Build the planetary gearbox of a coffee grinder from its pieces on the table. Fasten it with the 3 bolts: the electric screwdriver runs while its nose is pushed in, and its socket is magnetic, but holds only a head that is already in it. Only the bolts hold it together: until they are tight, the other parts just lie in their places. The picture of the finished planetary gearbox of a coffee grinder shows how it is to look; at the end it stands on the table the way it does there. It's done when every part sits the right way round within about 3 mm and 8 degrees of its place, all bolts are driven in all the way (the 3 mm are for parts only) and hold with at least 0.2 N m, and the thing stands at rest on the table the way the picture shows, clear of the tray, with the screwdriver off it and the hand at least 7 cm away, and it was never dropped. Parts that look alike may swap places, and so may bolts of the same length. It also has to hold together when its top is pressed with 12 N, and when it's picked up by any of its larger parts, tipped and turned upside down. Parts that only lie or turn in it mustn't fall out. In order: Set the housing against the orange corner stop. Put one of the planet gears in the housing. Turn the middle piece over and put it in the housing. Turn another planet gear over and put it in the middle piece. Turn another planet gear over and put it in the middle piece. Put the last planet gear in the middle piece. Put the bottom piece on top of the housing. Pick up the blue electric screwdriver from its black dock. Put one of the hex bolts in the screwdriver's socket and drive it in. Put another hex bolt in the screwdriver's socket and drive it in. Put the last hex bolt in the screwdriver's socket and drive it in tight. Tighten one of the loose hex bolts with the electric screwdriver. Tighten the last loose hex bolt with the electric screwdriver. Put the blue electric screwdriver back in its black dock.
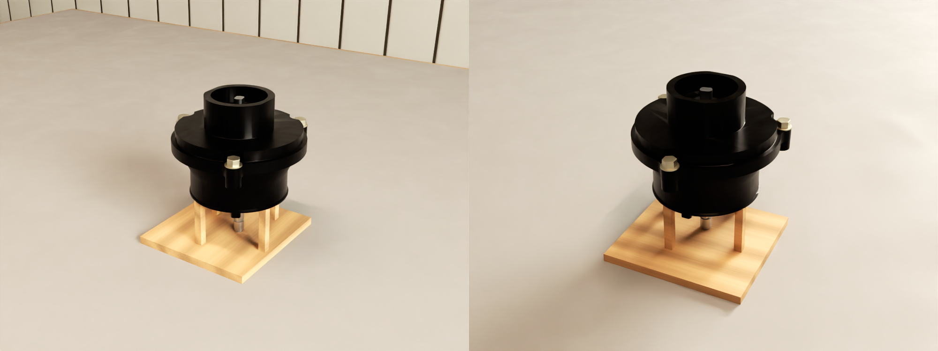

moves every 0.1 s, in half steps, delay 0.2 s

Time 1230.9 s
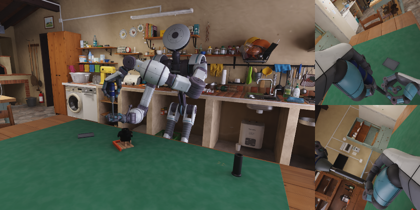C511 R423585544511480403401502489000t525550633i527568635m508556578e459612710 L423546546496600500600504496026t522466653i534420654m509418654e559530542

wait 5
L501494502
L501488502
L500478500
L500470500
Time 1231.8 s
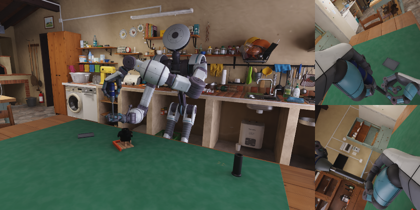C511 R423585544511480403401502489000t525550633i527568635m508556578e459612710 L423546546496600500600504496026t522466653i534420654m509418654e559530542

L500464500e492472496
R501502502 L500464503499500498500
L500470503
L500482503
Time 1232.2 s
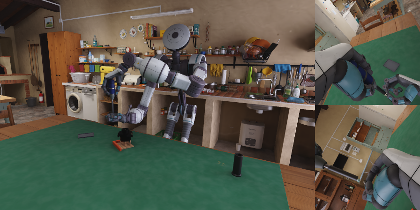C511 R423585544511480403401502489000t525550633i527568635m508556578e459612710 L423541546495600501600505496026t522466653i534420654m509418654e558527541

hold
hold
R500498500
R500498500
